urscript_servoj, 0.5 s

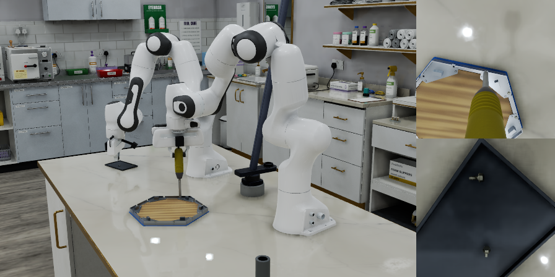R joints -64 20 15 146 -20 15 2, 372 -673 46, 0 0 -100, 54 84 0, 9. L joints -14 12 75 137 -16 40 -34, 297 -77 195, -1 -1 -100, -96 30 0, 34. Camera 1062 1658 707, -45 -86 -23, -89 46 -2
servoj([-1.1248, 0.3538, 0.2684, 2.5495, -0.3492, 0.2670, 0.0355]) # right
rq_move(226) # right
servoj([-0.2393, 0.2062, 1.3009, 2.3953, -0.2842, 0.7006, -0.5921]) # left
rq_move(146) # left

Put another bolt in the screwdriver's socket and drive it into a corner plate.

rq_move(225) # right
servoj([-0.2647, 0.1846, 1.3291, 2.4014, -0.2614, 0.6978, -0.6025]) # left
rq_move(169) # left
